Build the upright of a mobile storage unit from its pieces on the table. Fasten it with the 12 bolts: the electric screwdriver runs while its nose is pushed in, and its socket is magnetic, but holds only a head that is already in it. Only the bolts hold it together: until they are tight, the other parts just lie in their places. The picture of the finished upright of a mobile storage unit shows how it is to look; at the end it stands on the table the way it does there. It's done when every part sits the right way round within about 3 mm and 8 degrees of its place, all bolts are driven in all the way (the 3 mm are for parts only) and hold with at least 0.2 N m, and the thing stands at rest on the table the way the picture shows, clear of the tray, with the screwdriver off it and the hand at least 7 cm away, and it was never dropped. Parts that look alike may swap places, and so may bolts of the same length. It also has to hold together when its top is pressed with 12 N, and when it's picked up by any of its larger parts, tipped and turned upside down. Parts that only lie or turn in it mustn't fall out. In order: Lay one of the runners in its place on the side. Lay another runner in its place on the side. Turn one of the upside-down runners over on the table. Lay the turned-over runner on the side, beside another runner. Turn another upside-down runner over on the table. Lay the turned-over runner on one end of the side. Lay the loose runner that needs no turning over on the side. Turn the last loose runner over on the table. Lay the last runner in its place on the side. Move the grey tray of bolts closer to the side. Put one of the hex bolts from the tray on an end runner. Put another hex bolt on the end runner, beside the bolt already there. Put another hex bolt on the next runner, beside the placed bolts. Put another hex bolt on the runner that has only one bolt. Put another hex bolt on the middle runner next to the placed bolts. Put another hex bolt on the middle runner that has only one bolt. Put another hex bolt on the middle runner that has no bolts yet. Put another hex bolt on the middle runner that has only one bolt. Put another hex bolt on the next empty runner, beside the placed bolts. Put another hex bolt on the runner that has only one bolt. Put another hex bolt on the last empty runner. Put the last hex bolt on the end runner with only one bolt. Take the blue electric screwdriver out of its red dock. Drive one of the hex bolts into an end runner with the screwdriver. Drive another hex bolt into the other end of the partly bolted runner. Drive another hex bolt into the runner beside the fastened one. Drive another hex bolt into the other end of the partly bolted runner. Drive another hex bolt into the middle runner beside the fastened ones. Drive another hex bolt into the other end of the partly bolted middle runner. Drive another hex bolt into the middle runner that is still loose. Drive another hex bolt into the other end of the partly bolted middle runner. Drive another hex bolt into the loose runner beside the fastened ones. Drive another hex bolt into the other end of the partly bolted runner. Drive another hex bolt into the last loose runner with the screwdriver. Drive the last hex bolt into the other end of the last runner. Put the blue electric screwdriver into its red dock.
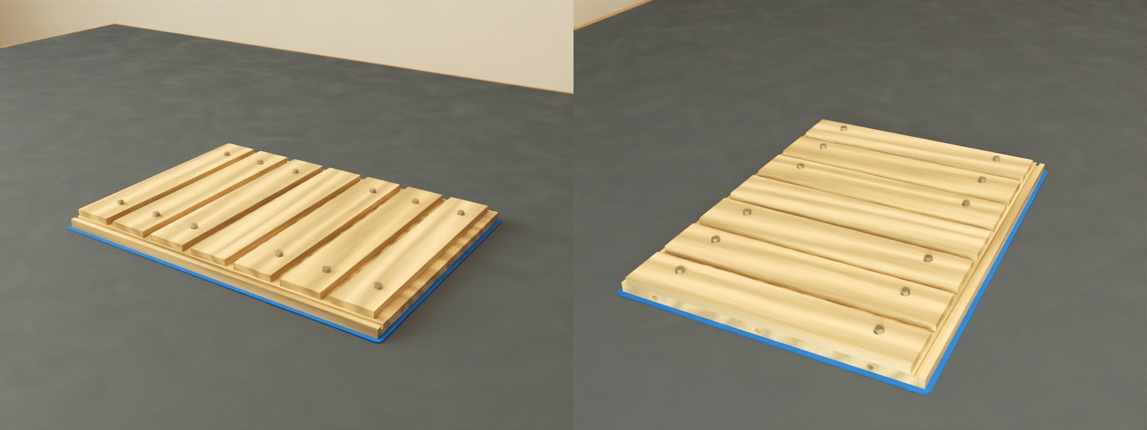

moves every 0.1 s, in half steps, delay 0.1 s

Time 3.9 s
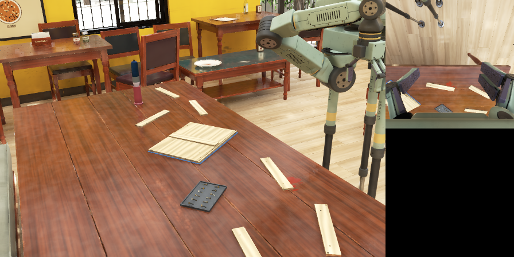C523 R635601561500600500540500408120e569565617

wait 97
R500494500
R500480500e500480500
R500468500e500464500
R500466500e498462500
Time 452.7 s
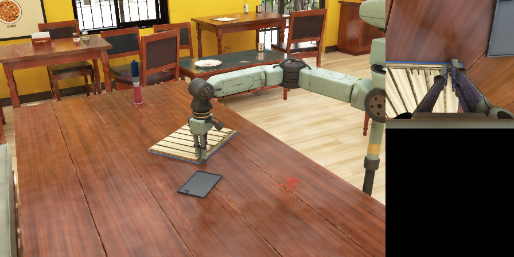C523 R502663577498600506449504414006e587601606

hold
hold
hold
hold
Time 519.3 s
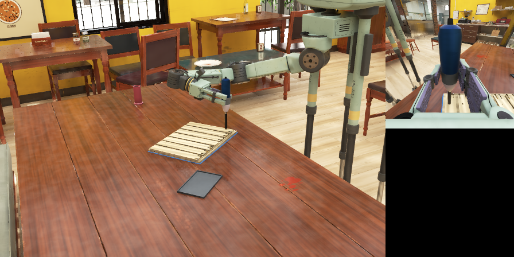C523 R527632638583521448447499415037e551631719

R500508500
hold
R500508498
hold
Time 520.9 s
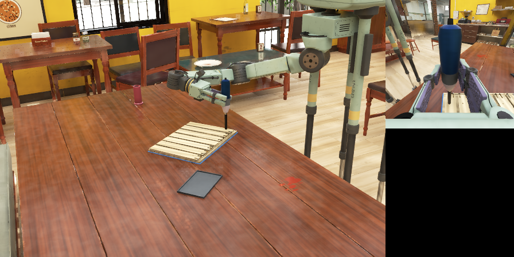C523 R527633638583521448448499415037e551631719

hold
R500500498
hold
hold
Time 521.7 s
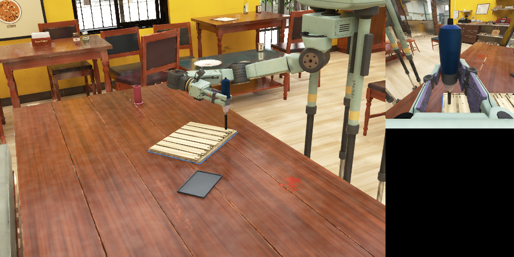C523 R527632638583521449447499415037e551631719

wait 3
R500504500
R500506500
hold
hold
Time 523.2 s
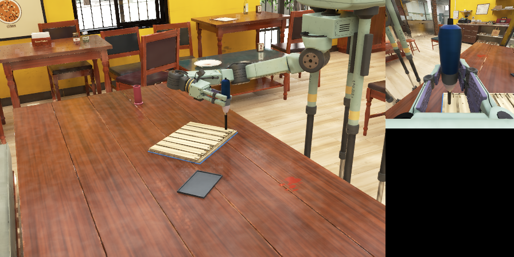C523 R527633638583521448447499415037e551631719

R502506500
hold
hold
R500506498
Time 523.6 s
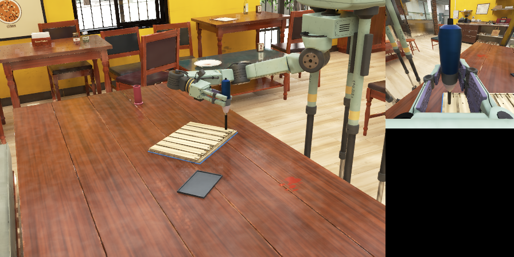C523 R527633638583521448447499415037e551631719

hold
hold
hold
hold
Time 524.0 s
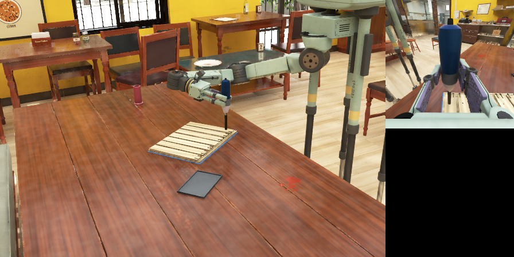C523 R527633638583521449448499415037e551631719

hold
hold
hold
hold
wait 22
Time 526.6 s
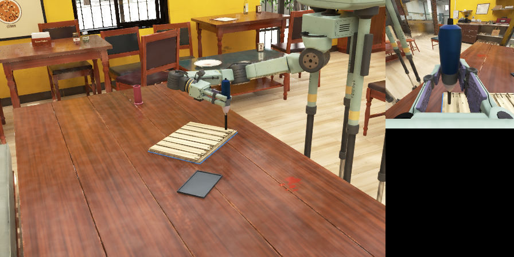C523 R527633638583521448447499415037e551631719

hold
hold
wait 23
R500500500
R500494498
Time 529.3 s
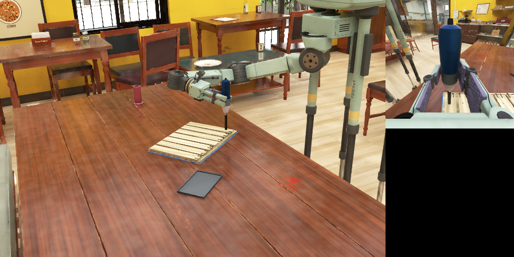C523 R527633638583521448447499415037e551631719

R502486498
R507476494503500505500
R518466490507500513500
R534472480513500522500
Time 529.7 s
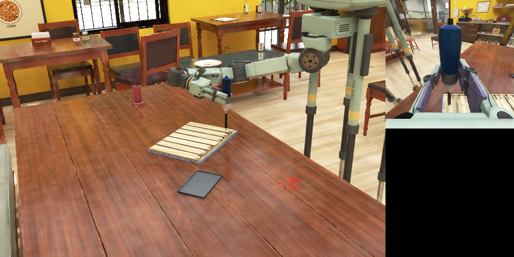C523 R528629637582525449448499415037e551629720

R550484468520500532500
R561496460524500542500
R570510457527500547500e501436522
R572522457530500549500
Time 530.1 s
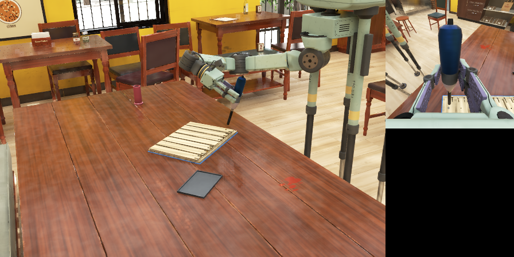C523 R542628628569558457448499415037e551617725

R568532458532502550500
R562538457532502550500
R561544460530500551500
R558550464530500551500
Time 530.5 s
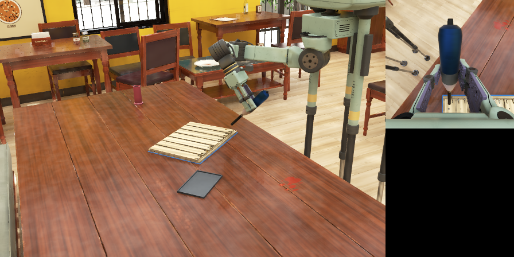C523 R557637619540588475448500415037e548599722

R552554468530500549500
R545562471529500547500
R532566476527500545500
R519562485521500538500
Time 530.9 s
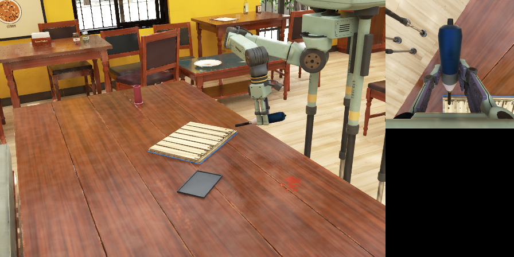C523 R566651613505600497448500415037e544582703

R513550493514500527500
R508540498510500518500
R502522500506500509500
R502508502
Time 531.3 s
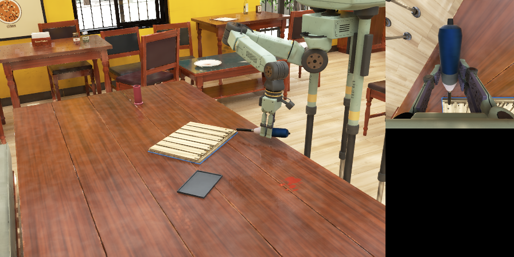C523 R568660612490599505448500415037e543579691

R500502500
R500500500
hold
hold
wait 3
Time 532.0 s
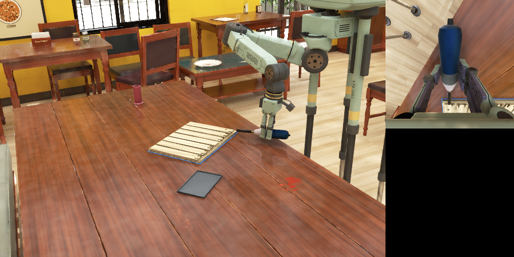C523 R568661612490599505448500415037e543579691

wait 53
R498498498
R493498497
R489500496
R485502495500500502500
R483502498
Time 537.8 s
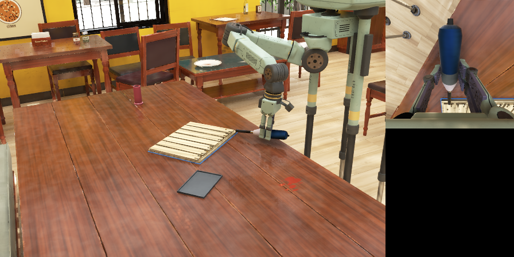C523 R566661611490599506448500415037e543579691

R486502501
R491500504
R491498506
R493498506
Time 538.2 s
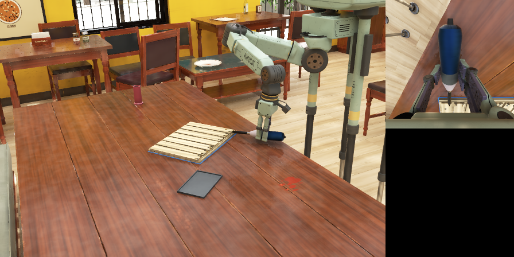C523 R563662612490599506448500415037e543580692

R495500503
R496500501
R496498501
hold
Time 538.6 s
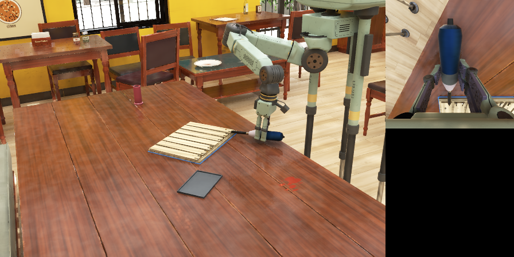C523 R563662612490599506448499415037e543580693

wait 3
R496498501
R496498499
R497498503
R499498506
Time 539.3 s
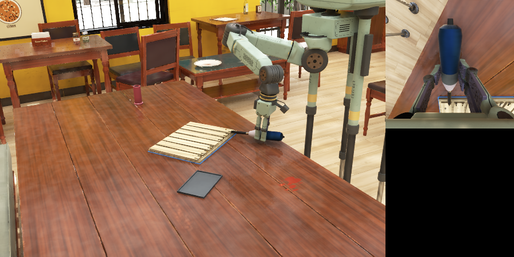C523 R563662612490599506448500415037e543580693

hold
R494498501
R494500501
R497500503
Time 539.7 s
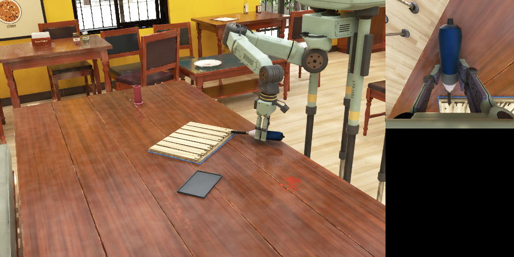C523 R563662612490599505448499414037e543580693

hold
R496500501
R494500501500500500500
R491500504
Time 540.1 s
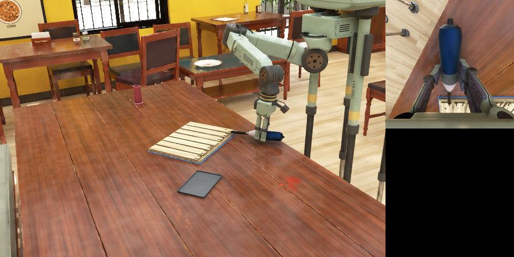C523 R563663612490599506448499415037e543580693

R491500506
R491502506
hold
hold
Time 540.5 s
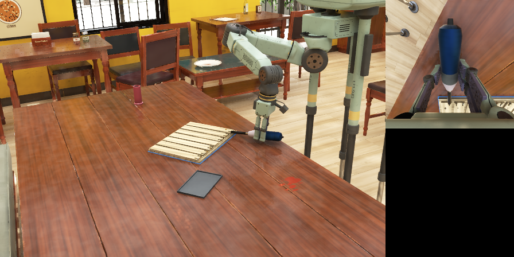C523 R562663613489599506448499414037e543580693

R495500503
hold
hold
hold
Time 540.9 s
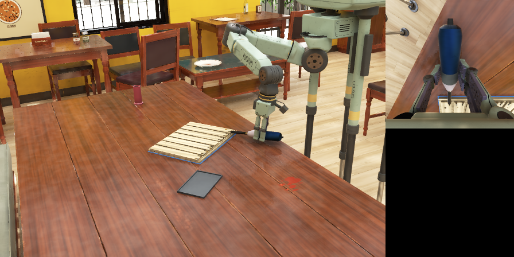C523 R562663613489599506448499414037e543580693

hold
hold
hold
hold
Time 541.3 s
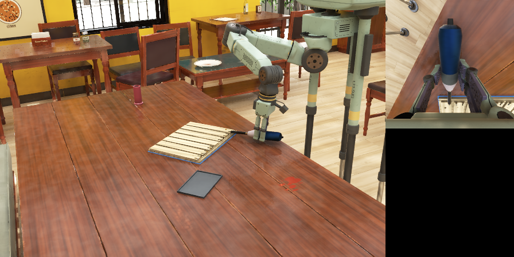C523 R562663613489599506448499414037e543580693

R497498503
R500494500
R501484496497502497500
R501470494494504491500
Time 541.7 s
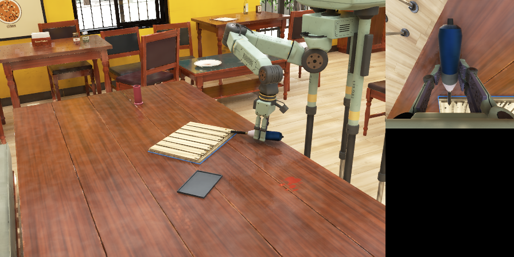C523 R562662613490599505448499414037e543580693

R491450496488506482500
R477434499484510475500
R457434508479514470500
R438442518476516468500
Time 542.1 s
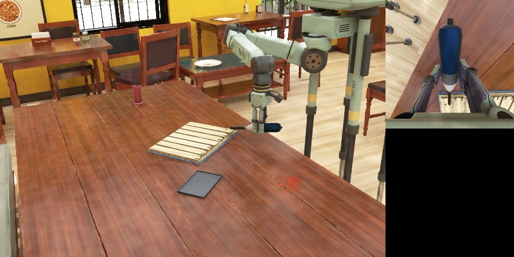C523 R559651612505600495443499418037e545583707

R421448532474520467500
R415452540474520467500
R417458541473518471500
R419462543473518473500
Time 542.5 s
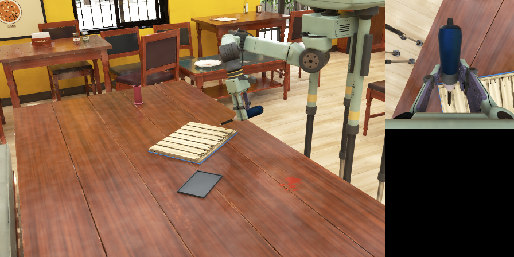C523 R542640619527593474432499427037e550595723

R418464547472518476500
R419466549472518476500
R421470551472518476500
R422474553472518478500
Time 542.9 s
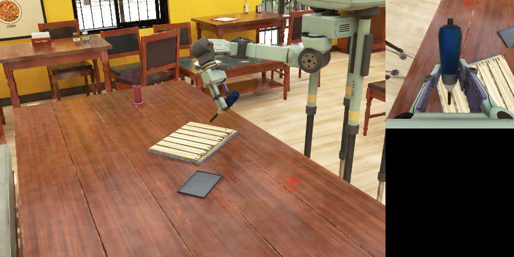C523 R524632629539578451422499437037e554606731

R423474557471518480500
R427478558469516480500
R436486553471514482500
R447494547476512485500
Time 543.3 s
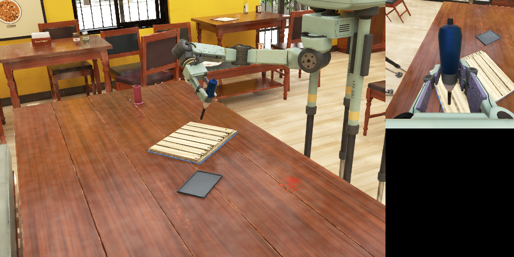C523 R507627642542557429415499448037e555615732

R468502530484508491500
R485506516490504494500
R495504505
hold
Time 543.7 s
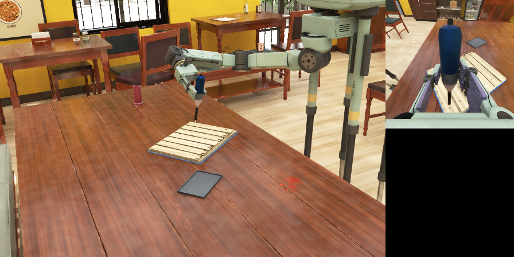C523 R500628649542546421412499453037e556620732

hold
hold
hold
hold
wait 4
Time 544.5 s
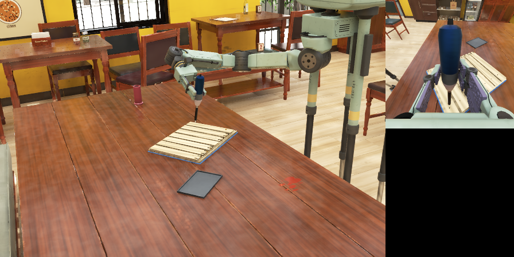C523 R500628648542546422412499453037e556619732

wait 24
R498500502
R497502505
R497504507
R495504507
R495504507
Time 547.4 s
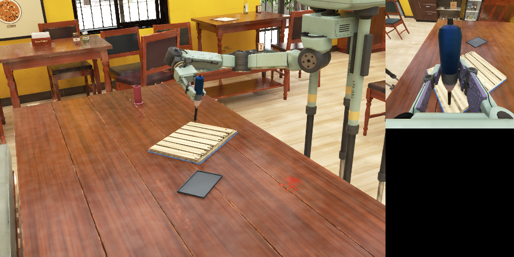C523 R500629650542546422412499453037e556620732

R497504505
R499504504
R500504502
hold
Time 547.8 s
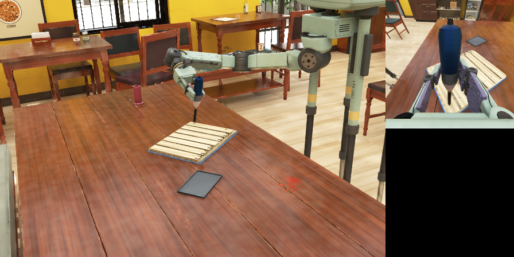C523 R499630650542546422412499453037e556620732

R498502500
hold
R498502498
R500500500
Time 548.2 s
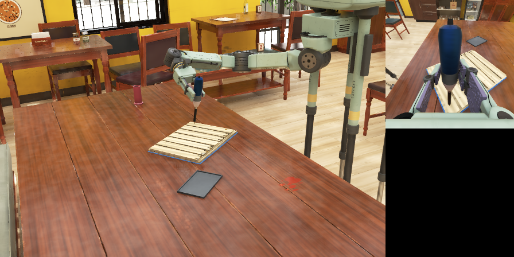C523 R499630650542546422412499453037e556620732

R504498501498500500500
hold
R498498498
R497498497
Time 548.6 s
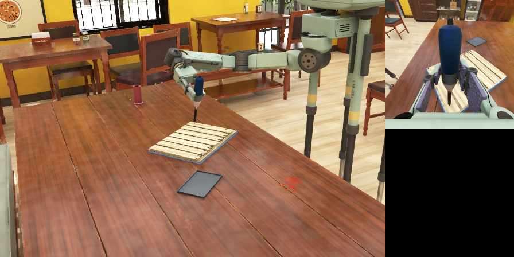C523 R499630650542546421412499453037e556620732

R503498497
hold
R502498498
R500498498498500498500
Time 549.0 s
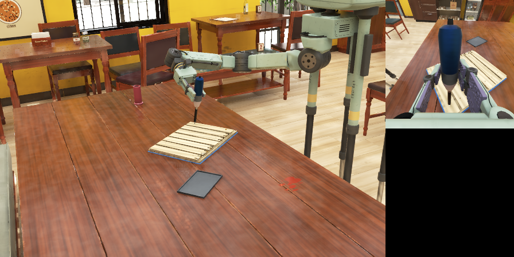C523 R500630650542546421412499453037e556621732

R498500502495500497500
R494498510491500496500
R491496516486500493500
R490498521484500491500
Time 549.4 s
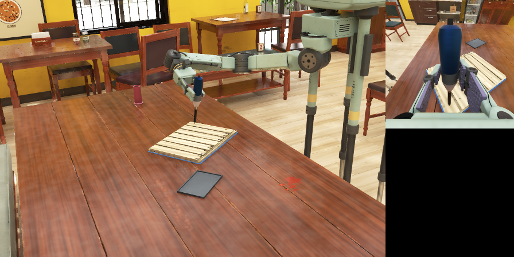C523 R499630651543541420412499453037e556622732

R489498523483500489500
R489500523483500489500
R489500523484500491500
R490502519486500493500
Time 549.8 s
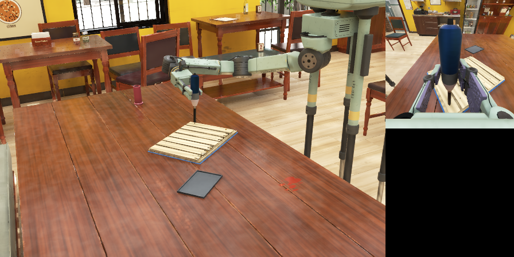C523 R496631657545526415412499453037e556627729

R493500514490500494500
R495500507495500497500
hold
hold
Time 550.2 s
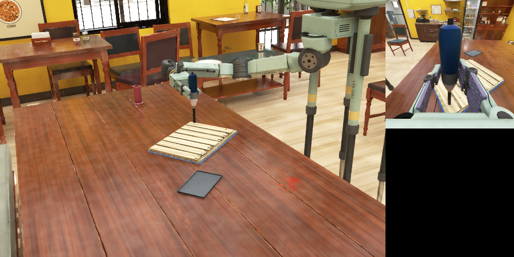C523 R495631659546521414412499453037e555628728

hold
Re498552466
hold
R500504500
R500500500
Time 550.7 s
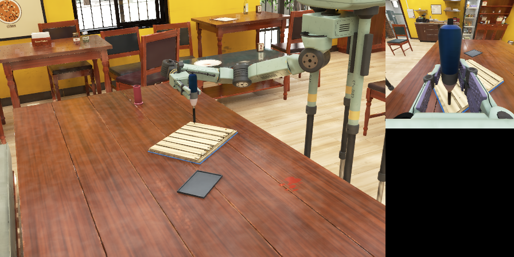C523 R495631659546521414412499453037e555635723

R500502500
R500504500
R500506502
R500508502
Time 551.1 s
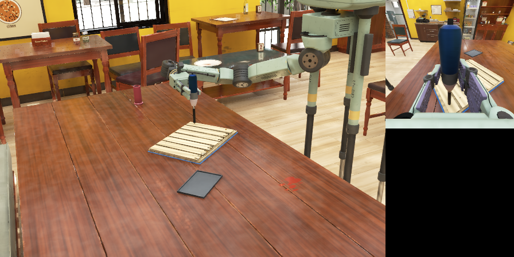C523 R495631659546521414412499453037e555635723

R500508500
R500508500
hold
R500508500
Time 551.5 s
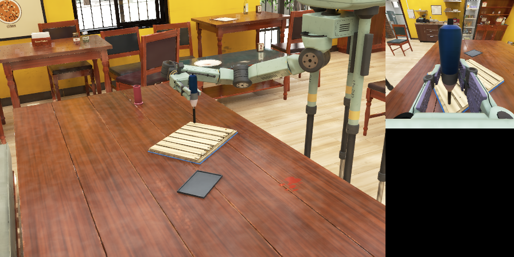C523 R495632659546520413412498453037e555635723

hold
hold
R498508498
hold
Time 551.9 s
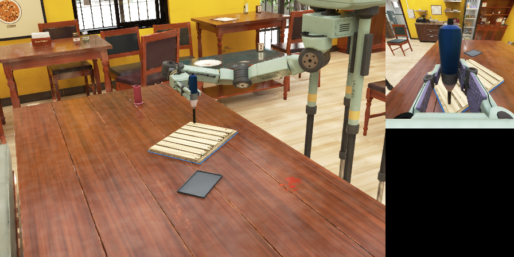C523 R495632659546520413412498453037e555635723

R500506498
hold
hold
R500508500
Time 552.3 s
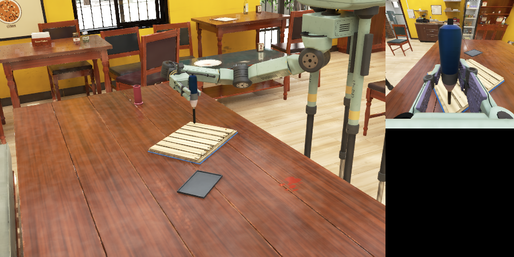C523 R495632659546521414412499453037e555635723

hold
R500508500
R500508500
hold
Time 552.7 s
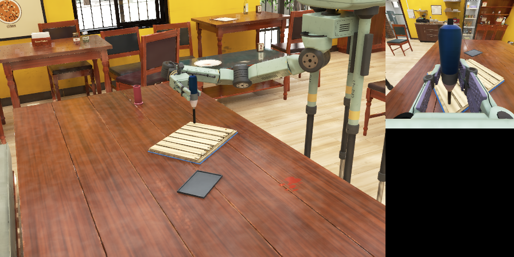C523 R495633659546521414412499453037e555635723

hold
hold
R500508500
hold
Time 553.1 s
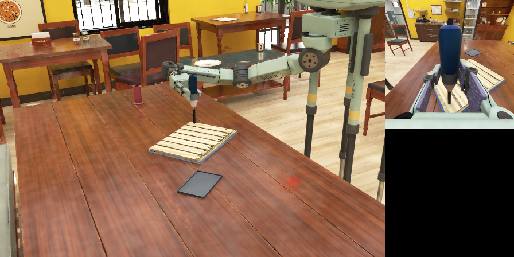C523 R495633659546521414412498453037e555636723

hold
R500508498
hold
R500508500
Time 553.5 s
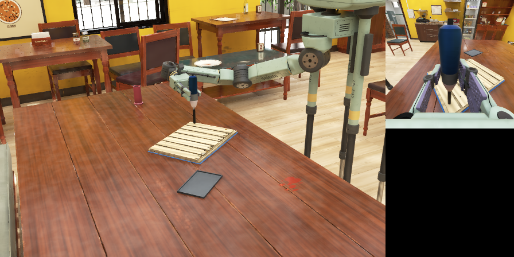C523 R495633659546521414412499453037e555636723

R500508500
hold
hold
hold
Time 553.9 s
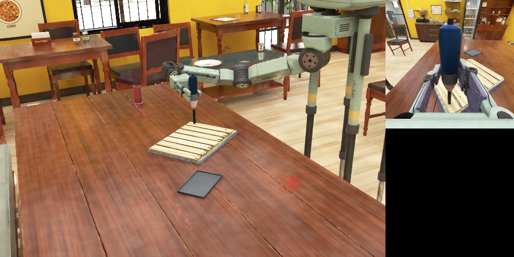C523 R495633659546521413412498453037e555636723

R500508498
hold
hold
R500508500
